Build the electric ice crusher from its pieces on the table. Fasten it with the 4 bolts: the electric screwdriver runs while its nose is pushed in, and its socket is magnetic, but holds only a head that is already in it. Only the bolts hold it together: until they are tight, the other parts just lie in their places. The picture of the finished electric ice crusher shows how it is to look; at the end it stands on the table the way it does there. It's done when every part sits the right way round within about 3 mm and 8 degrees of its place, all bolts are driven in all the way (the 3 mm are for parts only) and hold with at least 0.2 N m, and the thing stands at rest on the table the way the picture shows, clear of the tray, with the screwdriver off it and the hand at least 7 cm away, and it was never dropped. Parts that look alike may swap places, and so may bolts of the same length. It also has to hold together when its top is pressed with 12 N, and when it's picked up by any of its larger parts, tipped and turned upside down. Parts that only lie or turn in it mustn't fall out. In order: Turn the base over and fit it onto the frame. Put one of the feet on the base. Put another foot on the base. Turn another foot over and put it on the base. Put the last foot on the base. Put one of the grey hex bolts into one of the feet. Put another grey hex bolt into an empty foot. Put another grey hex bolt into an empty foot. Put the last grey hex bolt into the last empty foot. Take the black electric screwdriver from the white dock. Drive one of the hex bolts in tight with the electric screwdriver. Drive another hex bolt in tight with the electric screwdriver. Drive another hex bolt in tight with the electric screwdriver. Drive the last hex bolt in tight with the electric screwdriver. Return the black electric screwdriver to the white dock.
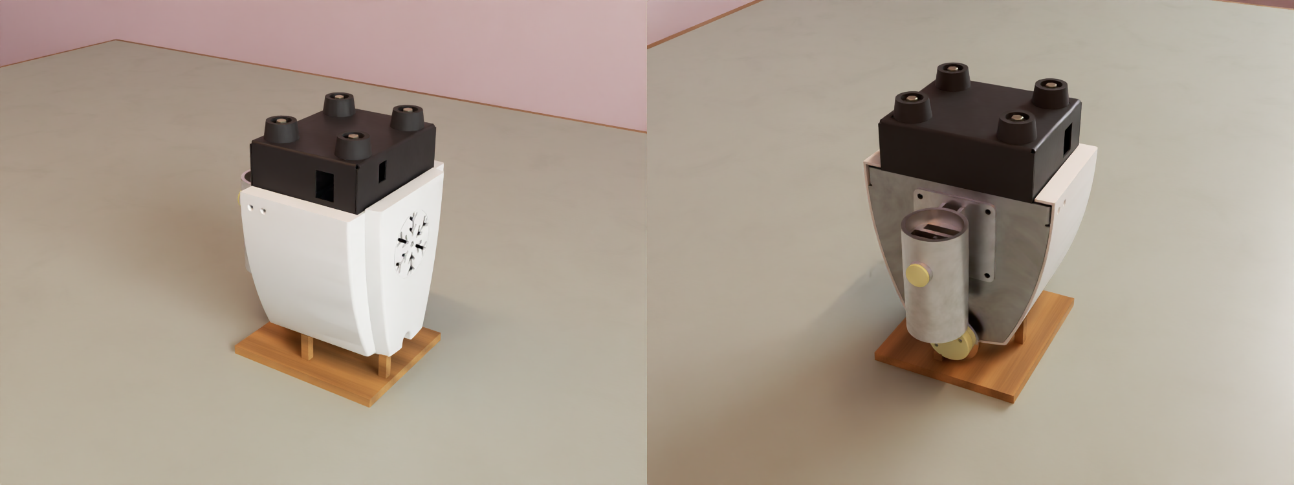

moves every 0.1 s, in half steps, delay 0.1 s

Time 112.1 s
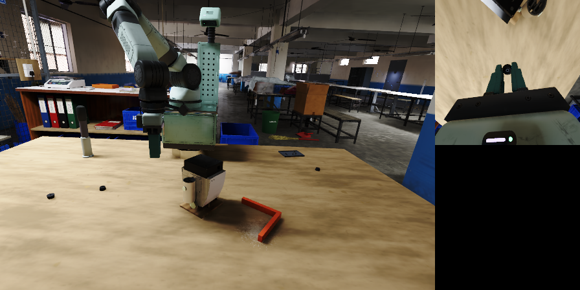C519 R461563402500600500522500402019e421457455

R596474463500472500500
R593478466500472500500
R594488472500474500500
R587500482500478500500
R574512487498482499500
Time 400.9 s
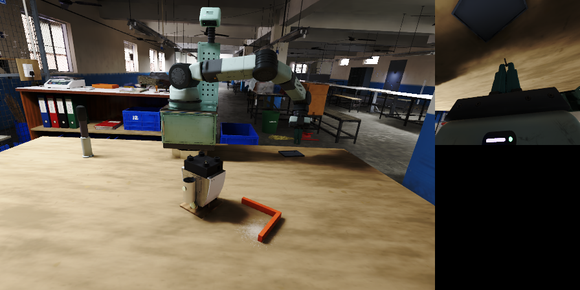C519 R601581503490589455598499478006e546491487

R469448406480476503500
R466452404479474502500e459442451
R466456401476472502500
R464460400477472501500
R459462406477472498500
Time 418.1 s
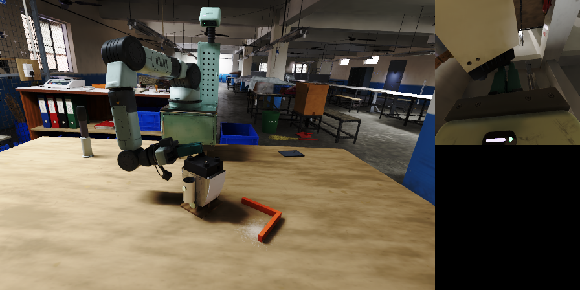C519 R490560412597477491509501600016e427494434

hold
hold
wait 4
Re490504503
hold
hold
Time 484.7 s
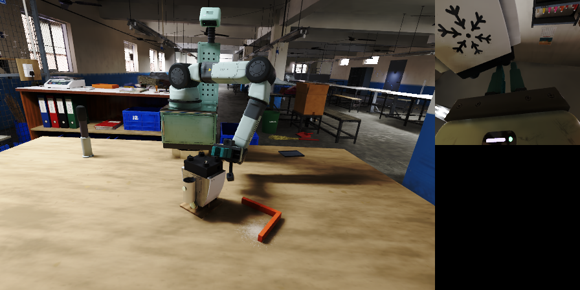C519 R503560402467466412594501465016e542503473

hold
hold
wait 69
R500498500
R500492500
R500484500
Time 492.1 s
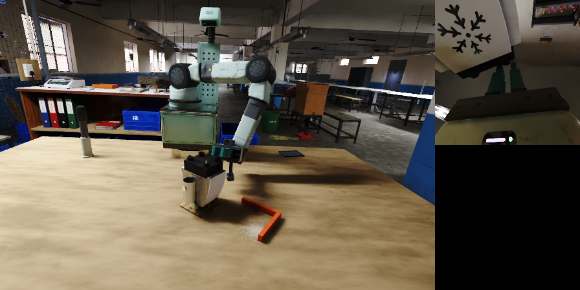C519 R503559402467466412594501465016e542502473

R498472499
R493456500501502498500
R481442496
R467436491504502498500
R449432485510506497500
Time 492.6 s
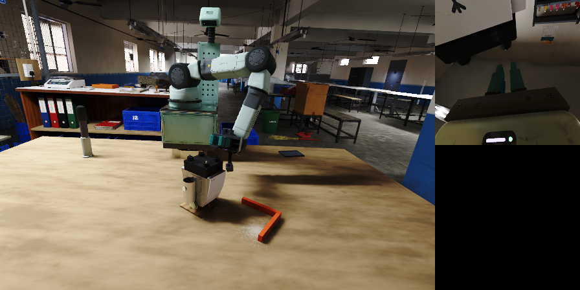C519 R499547401466468412593500464016e540490474

R434432482514508495500
R419440476519510491500
R407452475520512490504
R402464481524514488500
R399472489527514487505
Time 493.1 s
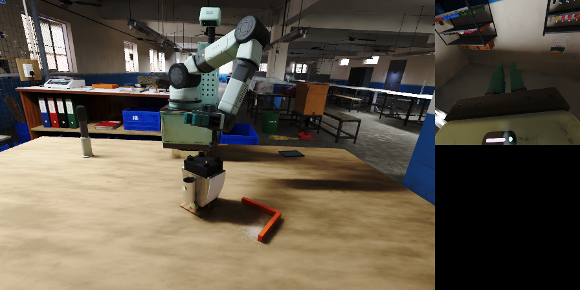C519 R478533396455486412589500455020e527466469

R393474494528516486500
R391478500526516484505
R386482507527518483500
R389486511526516482505
R388488515527516480500
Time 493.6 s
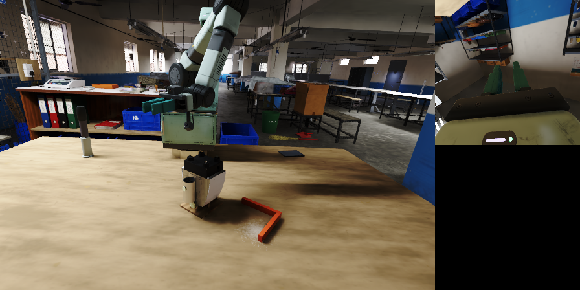C519 R449527396443514419582500442031e504445469

R390494519527518480506
R390498526525518479500
R389500533526518477505
R395496540525516476500
R398496545524516478506
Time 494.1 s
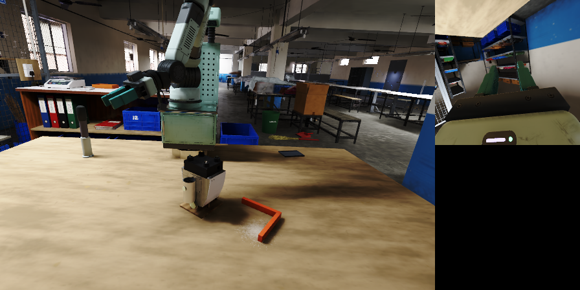C519 R420527404437543435572500431042e481431475

R400500549523518475500
R409506548523518475504
R409506555522518474500
R411504562522518474500
R411502569520518472500
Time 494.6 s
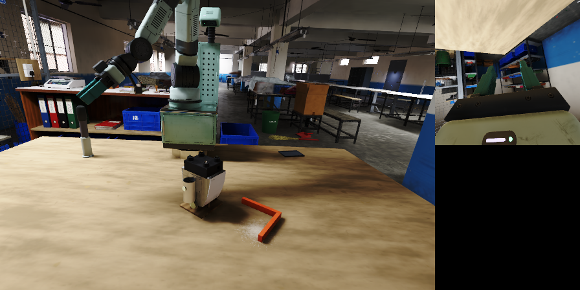C519 R395527418442568456560500420052e468426481

R416502568520516472500
R416504575518518471500
R424506578517518473504
R427508583516518472500
R433510590517516470500
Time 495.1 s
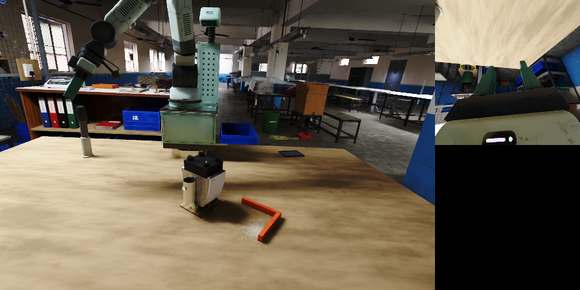C519 R374528438456587477547500412056e457427479

R439514591514516471500
R445514593513516472500
R450510592513516472500
R454508595511516471500
R457514600510516473503
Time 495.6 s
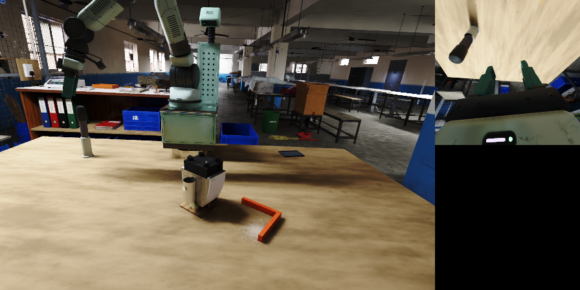C519 R360531462479598492533500406056e441431476

R463520602509514474500
R464526600509512477500
R469528591507510480494e428534497
R476530577503508485500
R485526555501506491500
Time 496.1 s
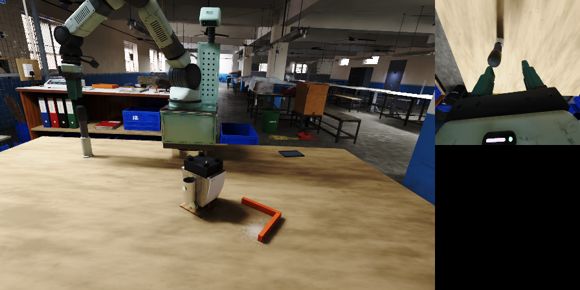C519 R352538486498600499524500403053e423439475

R490522537
R495514521501500498500
R497508510
hold
hold
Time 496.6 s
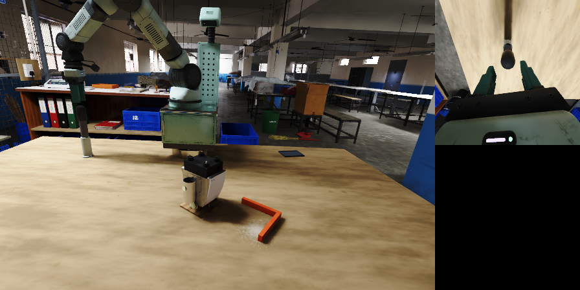C519 R350541492500600500522500403053e418441477

hold
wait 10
R501504498
R501510498
R503524500
R503540500
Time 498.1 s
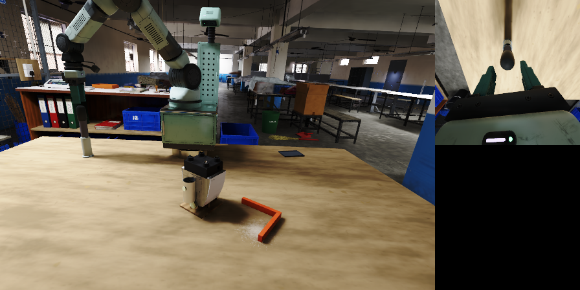C519 R350543492500600500522500403053e417441476

R503552500500500500503
R500562500
R500562500500500500497
R500554500
R500538500
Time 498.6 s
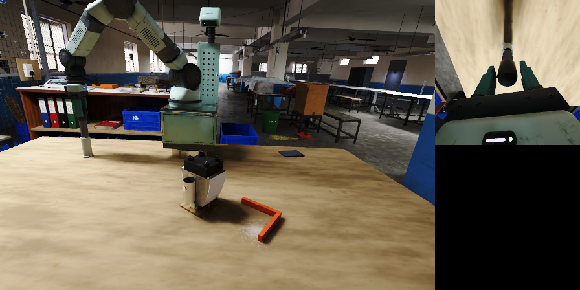C519 R351558492501600500522500403050e411448474

R500524500
R500510500500500500460
R500504500500500500460
R500500500500500500463
hold
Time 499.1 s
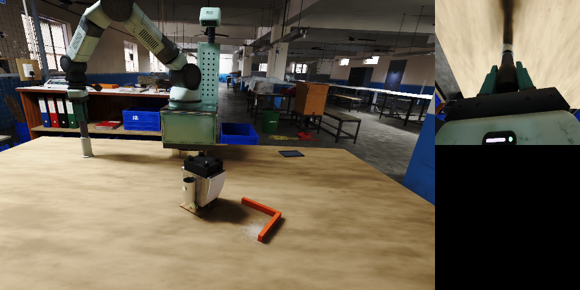C519 R351561492501600500522500403037e409449474

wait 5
Re494482535
hold
hold
hold
hold
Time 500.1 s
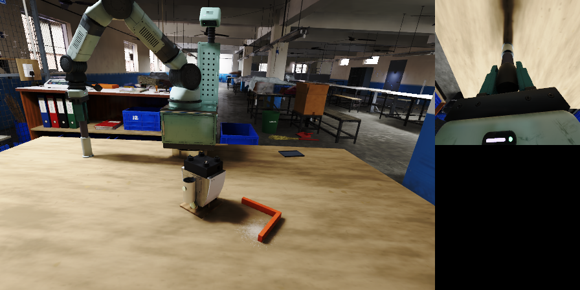C519 R351561492500600500522500403037e408447478

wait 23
R500492500
R500480500
R500458500
R500438500
R500422500
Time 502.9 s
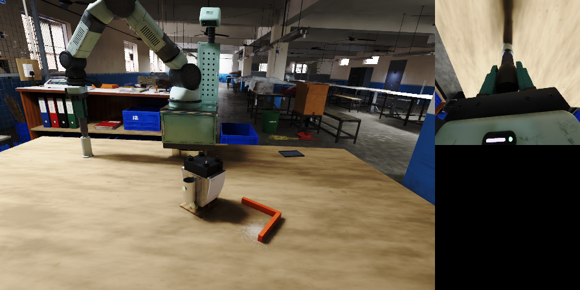C519 R351554492501600500522500403037e412443479

R501416498
R501410496
R504412491
R514416481500498500500
R526428467500494500500
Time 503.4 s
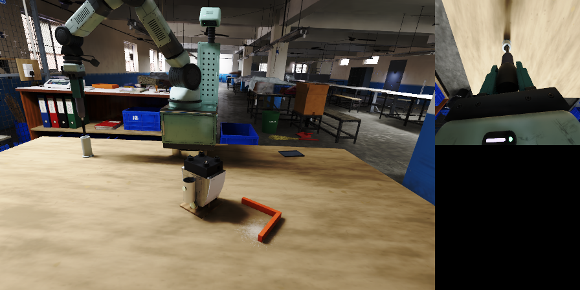C519 R352532490501600500523500403037e423434483

R538436448500492500500
R548448434500490500500
R557458425500488500500
R563464420500486500500
R570470417500484500500
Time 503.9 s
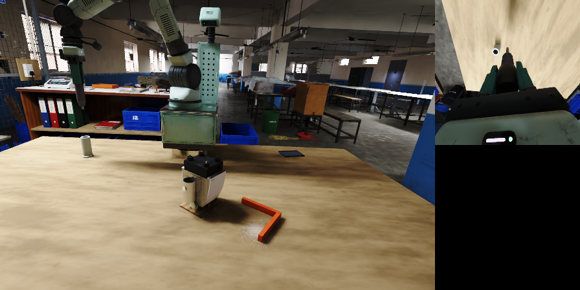C519 R365519472500600501532501405037e439427486

R572474421500484500500
R576476419498482499500
R573480422498482499500
R580486424500482500500
R579488431500482500500
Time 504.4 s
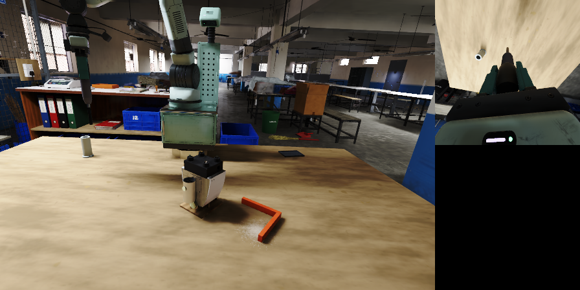C519 R385514452500600501546501411037e450423490

R584486432498480499500
R586484432498480499500
R590486437500482500500
R592488438500482500500
R591494440500480500500
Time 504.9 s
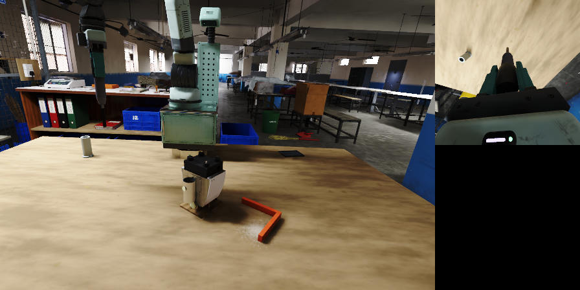C519 R408511435500600501561501421037e457422493

R592496438500480500500e527502487
R591496442498482499500
R592496448498482499500
R592496451500482500500
R596498453500482500500
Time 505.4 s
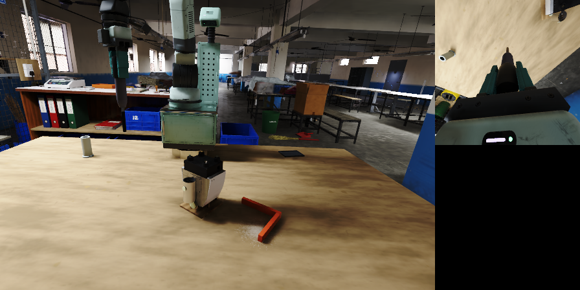C519 R432510420499600501574501432037e463423490

R598500457500482500500
R599502463501482498500
R601504462501484498500
R604506462498486499500
R603512466498488499500
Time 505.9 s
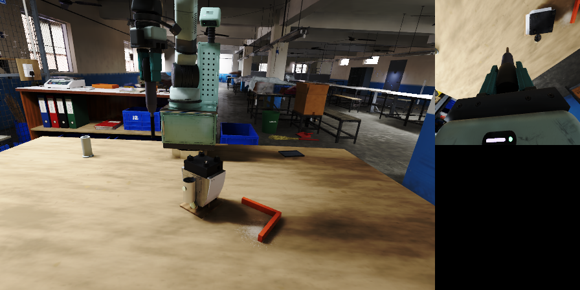C519 R458512410500600501583501444037e470424485

R600518471500488500500
R582520478500492500500
R565520483500494500500
R543518489
R525512493
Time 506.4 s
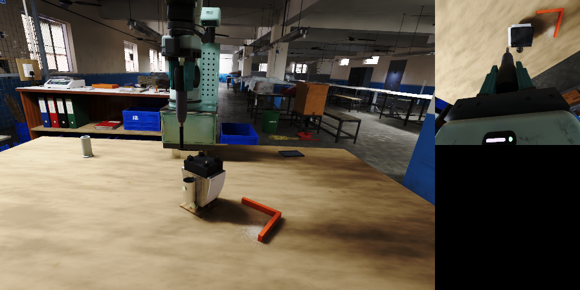C519 R477517405500600501587501450037e476427481

hold
R503500500
hold
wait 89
R501498498
R505500496
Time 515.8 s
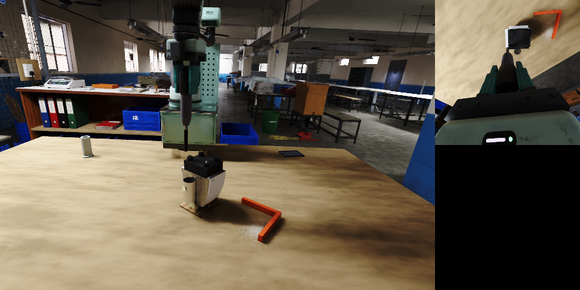C519 R479518404500600501587501450037e477428479

R509502494
R510502493
R510502493
R510504493
R509502494
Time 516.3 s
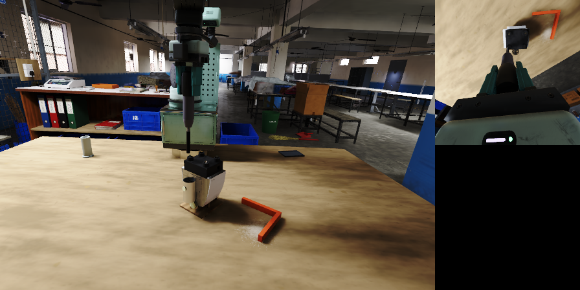C519 R482519402500600501587501450037e479429477

R505500496
hold
hold
R500498500
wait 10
R500500500
hold
R500502500
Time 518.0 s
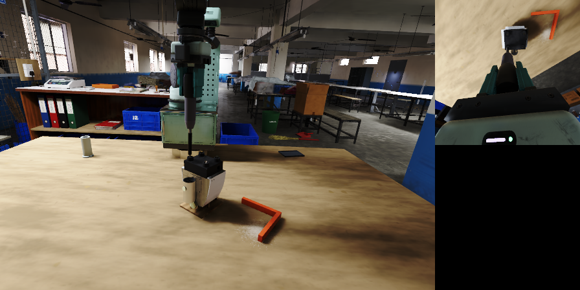C519 R483520402500600501587501450037e479430477

R500502500
R500502500
hold
R500502500
hold
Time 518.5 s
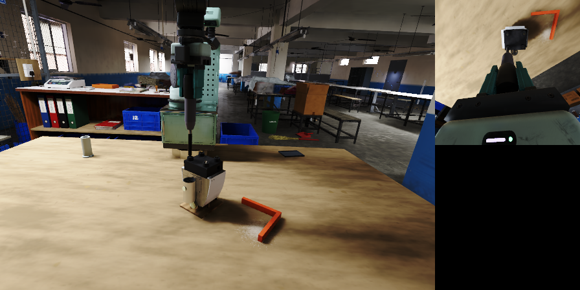C519 R483520402500600501587501450037e479430477

R500500500
hold
R503500500
hold
hold
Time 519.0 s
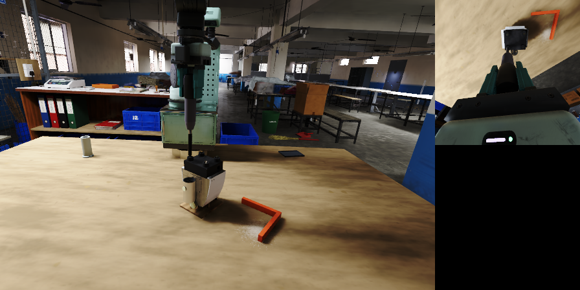C519 R483520402500600501587501450037e479430477

hold
hold
hold
hold
hold
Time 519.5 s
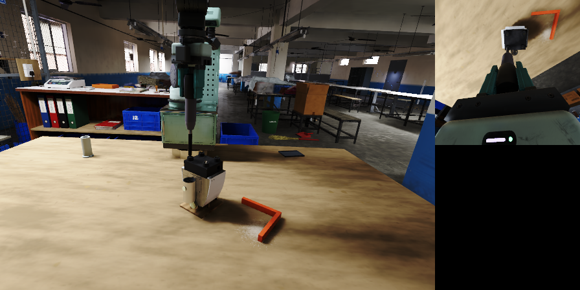C519 R483520402499600501587501450037e479430476

hold
hold
Re478498496
hold
hold
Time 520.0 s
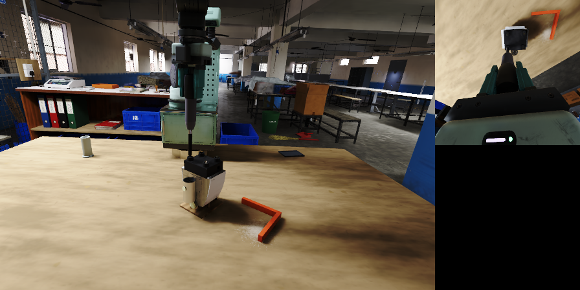C519 R483520402499600501587501450037e477429476

hold
hold
hold
hold
hold
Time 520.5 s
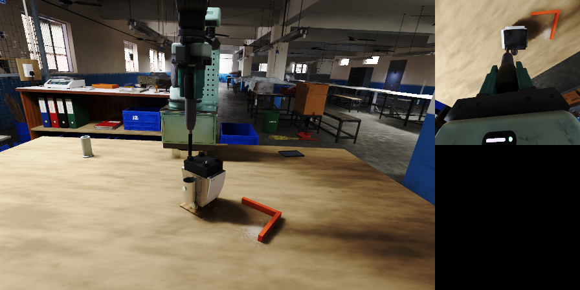C519 R483520402499600501587501450037e477429476

R501502498
R501506498
hold
R502506501
R502506501
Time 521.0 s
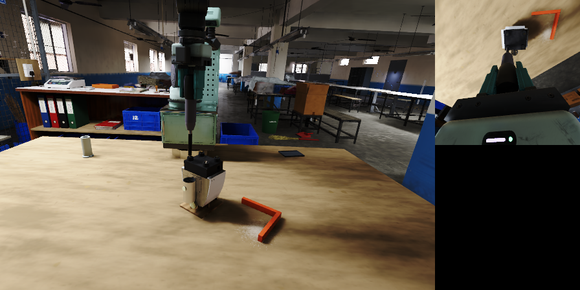C519 R483521402499600501587501450037e477430476

R503506500
R501506498
R503506500
hold
R500508500
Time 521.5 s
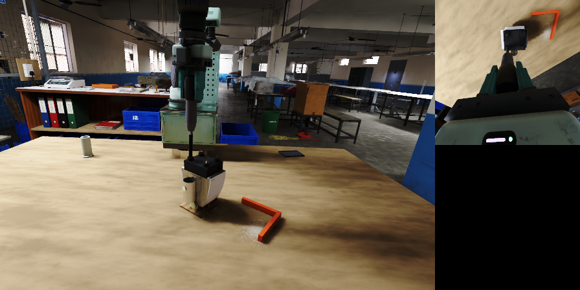C519 R483521402499600501587501450037e477430476

hold
hold
hold
R503508500
hold
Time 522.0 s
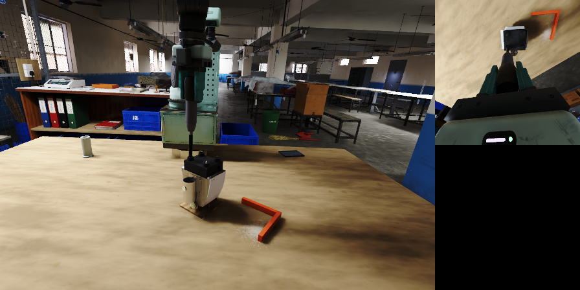C519 R483522402499600501587501450037e477430476

hold
R500506500
R500508500
hold
hold
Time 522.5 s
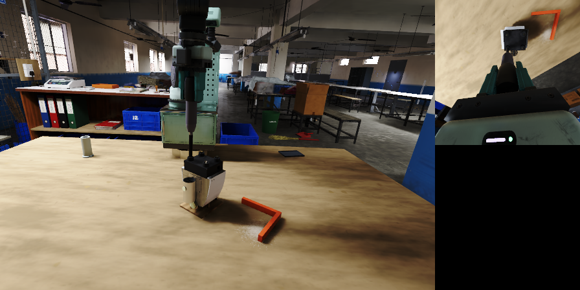C519 R483522402499600501587501450037e477430475

hold
hold
hold
hold
hold
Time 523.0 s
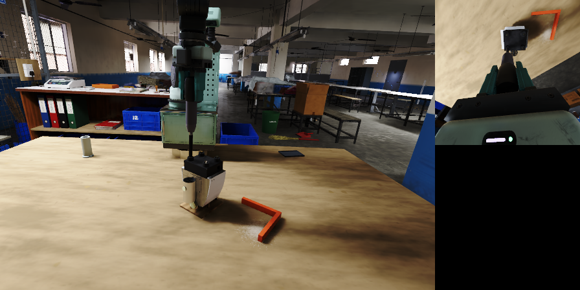C519 R483522402499600501587501450037e477430475

Re485500497
hold
R500506500
hold
hold
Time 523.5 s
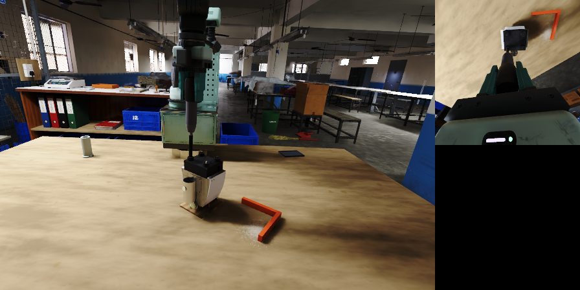C519 R483522402499600501587501450037e476430475

hold
hold
hold
R500508500
R500510500
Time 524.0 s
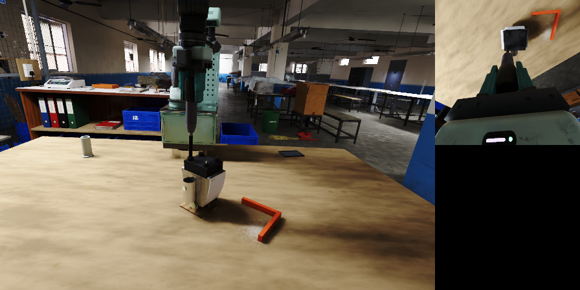C519 R483522402499600501587501450037e476430475

hold
hold
R500510500
hold
R501512498
